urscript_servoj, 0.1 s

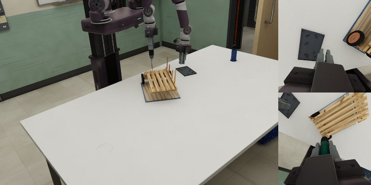R joints -31 38 9 129 6 4 1, 314 -37 261, 0 1 -100, 42 -91 -1, 31. L joints 9 48 64 54 35 22 -70, 403 194 89, -3 -22 -98, -47 -86 21, 10. Torso joints 883. Base. Camera 1249 -1344 794, -56 69 -47, 80 60 -8
servoj([-0.5327, 0.6651, 0.1615, 2.2442, 0.1004, 0.0623, 0.0118]) # right
rq_move(171) # right
servoj([0.1489, 0.8371, 1.1087, 0.9492, 0.6098, 0.3776, -1.2248]) # left
rq_move(228) # left
set_torso([0.883])
set_base([0.000, 0.000, 0.0000])

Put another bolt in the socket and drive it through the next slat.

servoj([-0.5337, 0.6657, 0.1619, 2.2428, 0.1016, 0.0646, 0.0114]) # right
rq_move(198) # right
servoj([0.1403, 0.9208, 1.0535, 0.9036, 0.4085, 0.3328, -1.3149]) # left
set_base([0.000, 0.000, -0.0003])
